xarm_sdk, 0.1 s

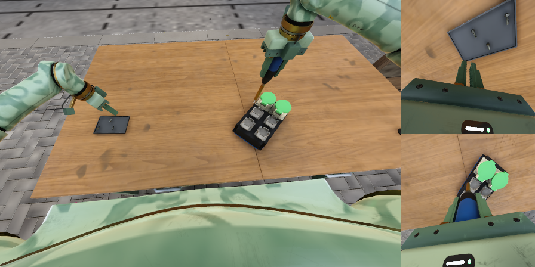R 511 -275 250, 2 0 -100, 0 -100 0, 36. L 537 351 72, 5 -21 -98, 66 74 -13, 9. Base. Camera 142 -6 561, 45 -4 -89, -9 -100 0
right.set_servo_cartesian([511.4, -274.8, 249.9, 180.0, -1.0, 0.1])
right.set_gripper_position(279)
left.set_servo_cartesian([536.6, 351.2, 71.7, -172.6, 10.5, 139.4])
left.set_gripper_position(69)
base.move(0.0, 0.0, 0.0)

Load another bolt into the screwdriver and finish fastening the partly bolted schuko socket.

right.set_servo_cartesian([513.4, -291.9, 243.3, 179.8, -1.0, 0.0])
right.set_gripper_position(202)
left.set_servo_cartesian([539.4, 373.0, 68.2, -175.3, 4.7, 156.5])
left.set_gripper_position(73)
base.move(0.0, 0.1, 0.0)
